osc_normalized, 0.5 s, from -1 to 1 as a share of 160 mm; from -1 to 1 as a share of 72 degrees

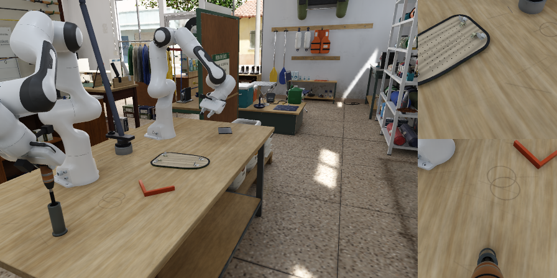R 313 -693 253, -10 56 -82, 98 18 0, 33. L 400 300 199, -39 -61 -69, -84 54 0, 60. Camera 1134 -1221 605, -40 86 -32, 91 42 -2

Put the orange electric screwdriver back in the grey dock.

[0.002, 0.002, -0.292, 0.000, 0.000, 0.000, 0.43, 0.000, 0.000, 0.000, 0.000, 0.000, 0.000, -0.51]
